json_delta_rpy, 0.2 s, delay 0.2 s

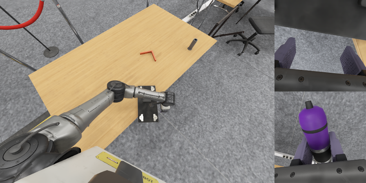R 165 -652 996, 0 0 -100, -98 -21 0, 36. L 442 -93 784, 0 0 -100, 91 41 0, 94. Base. Head 23 68. Camera 212 22 1506, 34 14 -93, 39 -92 0

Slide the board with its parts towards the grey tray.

{"right": {"grip": 0.00}, "left": {"position": {"x": 0.7, "y": 0.5, "z": -2.0}}}
